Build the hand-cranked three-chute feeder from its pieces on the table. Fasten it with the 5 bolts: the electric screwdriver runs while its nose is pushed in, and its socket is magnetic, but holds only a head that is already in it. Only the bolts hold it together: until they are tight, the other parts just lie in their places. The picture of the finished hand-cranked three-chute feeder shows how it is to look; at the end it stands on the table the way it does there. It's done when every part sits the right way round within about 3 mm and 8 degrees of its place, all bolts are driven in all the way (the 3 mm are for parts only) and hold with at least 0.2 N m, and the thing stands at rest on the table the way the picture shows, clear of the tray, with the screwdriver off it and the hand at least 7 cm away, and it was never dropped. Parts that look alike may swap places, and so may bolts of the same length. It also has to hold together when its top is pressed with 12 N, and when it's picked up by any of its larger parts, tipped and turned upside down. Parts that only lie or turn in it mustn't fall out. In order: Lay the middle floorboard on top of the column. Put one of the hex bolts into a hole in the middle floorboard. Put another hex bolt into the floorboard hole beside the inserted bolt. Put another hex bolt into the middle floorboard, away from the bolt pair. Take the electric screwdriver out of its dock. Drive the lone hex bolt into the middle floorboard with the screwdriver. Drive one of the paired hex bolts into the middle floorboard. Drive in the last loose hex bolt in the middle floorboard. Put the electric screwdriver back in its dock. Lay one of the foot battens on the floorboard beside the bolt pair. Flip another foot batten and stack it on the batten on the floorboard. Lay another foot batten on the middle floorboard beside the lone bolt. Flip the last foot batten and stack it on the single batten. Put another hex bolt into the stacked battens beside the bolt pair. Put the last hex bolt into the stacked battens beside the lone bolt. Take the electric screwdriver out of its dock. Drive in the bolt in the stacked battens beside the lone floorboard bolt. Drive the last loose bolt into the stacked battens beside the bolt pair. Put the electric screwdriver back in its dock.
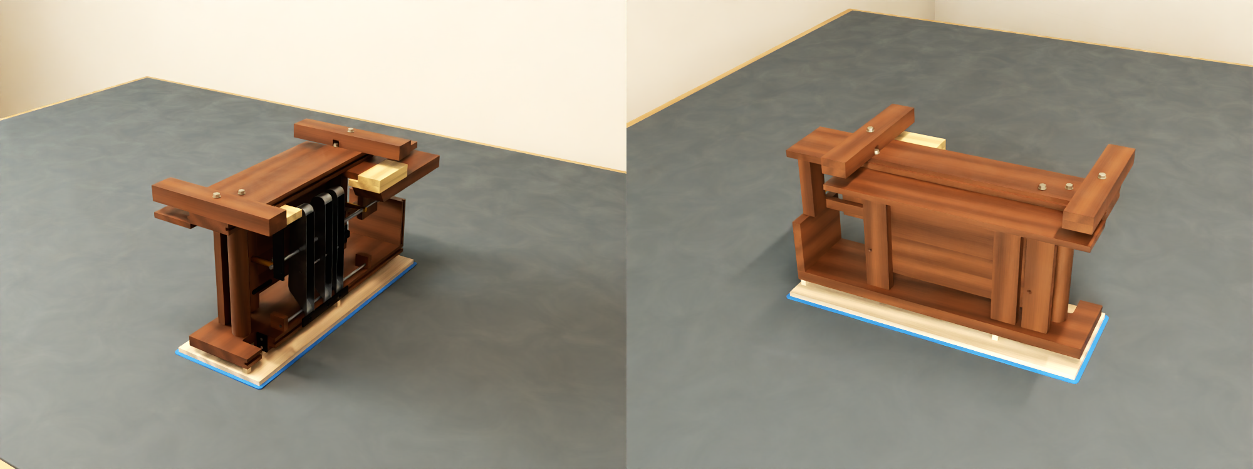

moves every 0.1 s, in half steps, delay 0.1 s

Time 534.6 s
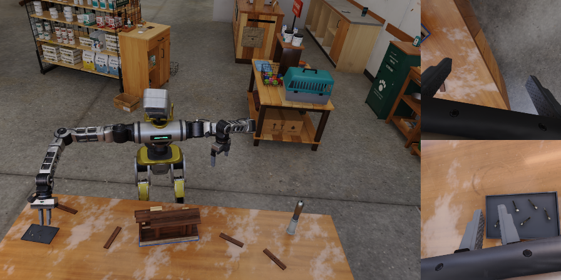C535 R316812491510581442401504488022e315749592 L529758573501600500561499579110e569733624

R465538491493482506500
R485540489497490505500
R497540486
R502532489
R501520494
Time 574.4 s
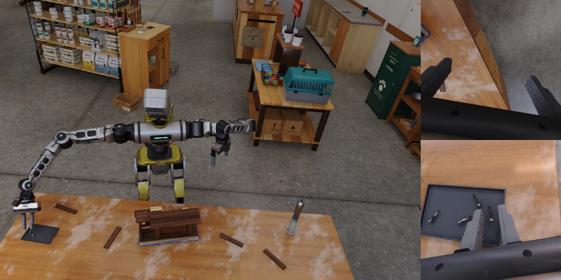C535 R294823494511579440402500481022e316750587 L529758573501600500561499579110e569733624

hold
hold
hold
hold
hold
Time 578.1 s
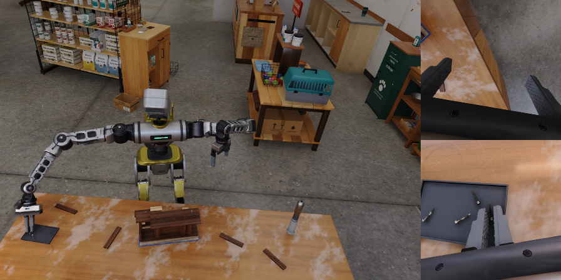C535 R295828494511579439402500482010e316751586 L529758573501600500561499579110e569733624

hold
hold
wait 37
R500500502
R499490504
R499474506
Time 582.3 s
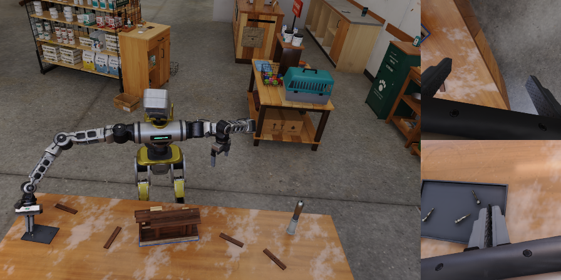C535 R295827495511579439402500482006e316751587 L529758573501600500561499579110e569733624

R502456510502502500500
R511452512504504497500
R528454507509510492500
R547456503516516487500
R566450503521522482500
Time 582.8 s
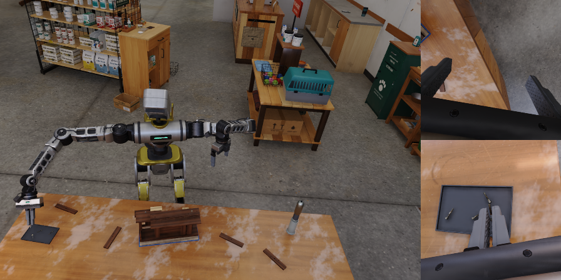C535 R299816497511581443401505487006e315748593 L529758573501600500561499579110e569733624

R579442507524526479500
R585434505526528478500
R585430505526530478500
R587436507526530476500
R589442506526530476500
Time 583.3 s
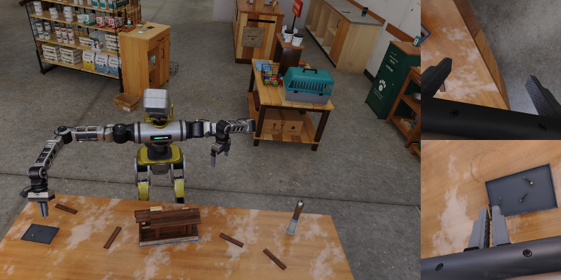C535 R321799498515590458404523515006e314747594 L529758573501600500561499579110e569733624

R593450506524526479500
R599456505521522482500
R604468501518518486500
R606480501514514489500
R607488505512514489500
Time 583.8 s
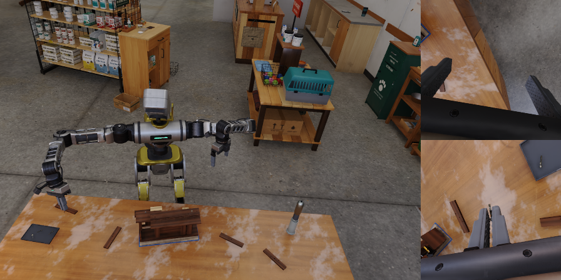C535 R350787500523594473415533541006e317748583 L529758573501600500561499579110e569733624

R607488507512514487500
R609488504512512487500e519496453
R610488500512512489500
R608486501512512489500
R609486503510512490500e532494445
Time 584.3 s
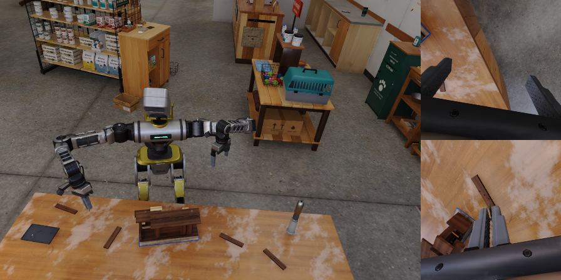C535 R380784501529594480424535555006e323748570 L529758573501600500561499579110e569732625

R609488506510514490500 Le500506498
R612492508512514489500e541494443
R613494506512512489500 Le500506498
R613490504510512490500e554490442
R609496504512514489500 Le500506500
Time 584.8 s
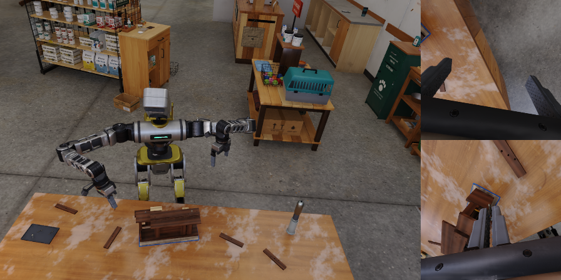C535 R407782502535593486434535566006e332747557 L529758573501600500561499579110e569732625

R609490503510514490500e559490449
R609494504512512489500
R609488503510512490500
R609494504512514489500
R611492504514518487500
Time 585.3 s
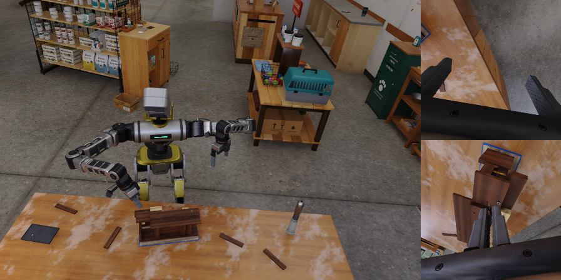C535 R437779503542590491446533577006e350746543 L529758573501600500561499579110e569732625

R611492506519522482500
R612496508524528477500e567506476
R612502508529534474500 Le500506498
R612506508533536471500e562520483
R611508506533538471500
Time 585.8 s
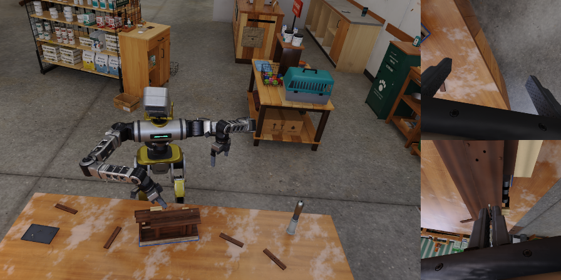C535 R470779505559581499477518596006e373749534 L529758573501600501561499579110e569733624

R602498502529536472500
R582500500524528477500
R556504497517520484500
R530518498511512492500
R512530500
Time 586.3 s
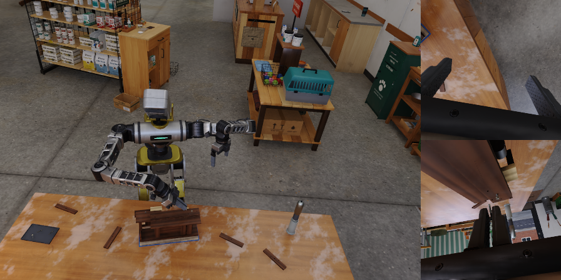C535 R490781505572569499502500600006e384753533 L529758573501600500561499579110e569733624

R502528500500502498500
R500518500
R500508498500500500500
hold
R500500500
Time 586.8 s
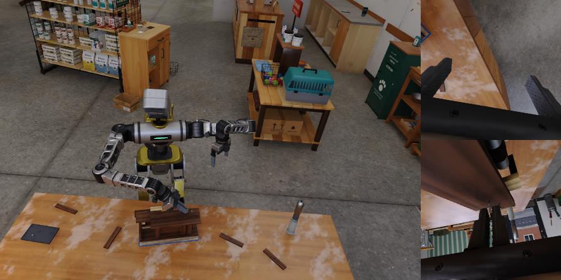C535 R490785505572569498502500600006e384756533 L529758573501600500561499579110e569733624

hold
hold
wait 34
R502502500502500500500
R504504499504500501500
R504506499506500501500
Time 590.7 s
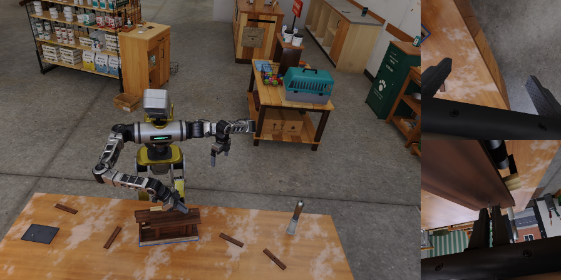C535 R490785505572569499503499600006e384756533 L529758573501600500561499579110e569733624

R502504500
R500504500502500500500
R500502500
R500504500
R500506500
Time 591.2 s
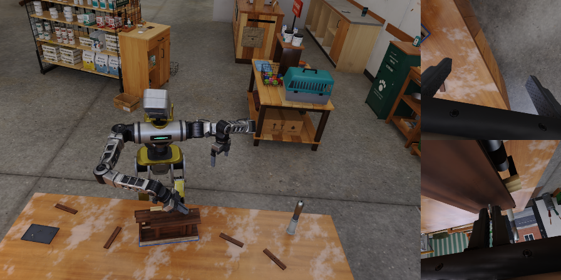C535 R491786505572569501502497600006e385757533 L529758573501600500561499579110e569733624

R500506502
R500504502
hold
hold
hold
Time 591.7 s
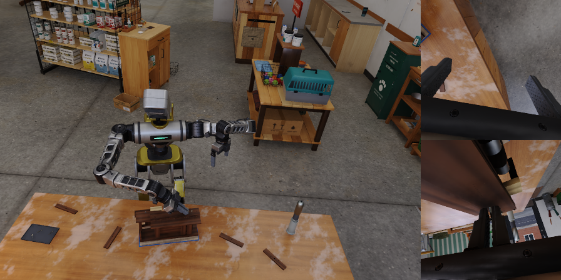C535 R491787505572569500503497600006e385757533 L529758573501600500561499579110e569733624

hold
hold
hold
hold
hold
R500500500
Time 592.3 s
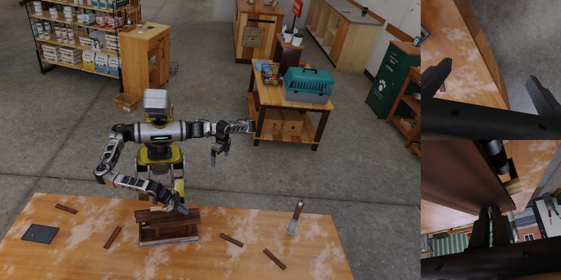C535 R491787505572569500503497600006e385757533 L529758573501600500561499579110e569733624

hold
R500502500
R500504500
hold
R498502500
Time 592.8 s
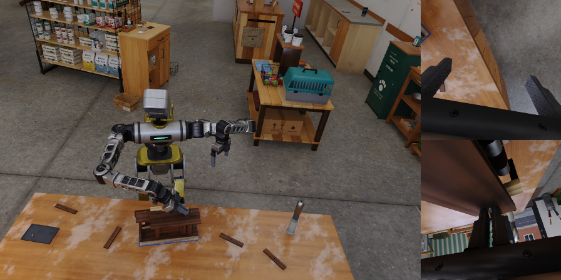C535 R491788505572569501502497600006e385758533 L529758573501600500561499579110e569733624

hold
hold
R500500500
hold
hold
hold
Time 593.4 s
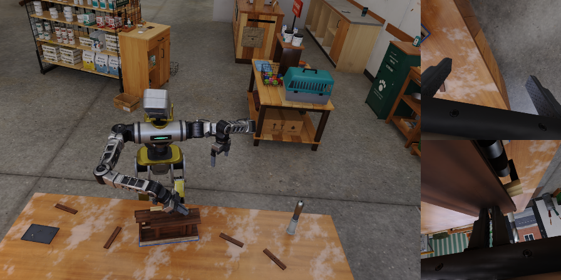C535 R491788505572569501503497600006e385758533 L529758573501600500561499579110e569733624

hold
hold
hold
hold
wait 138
R500500500500500500514
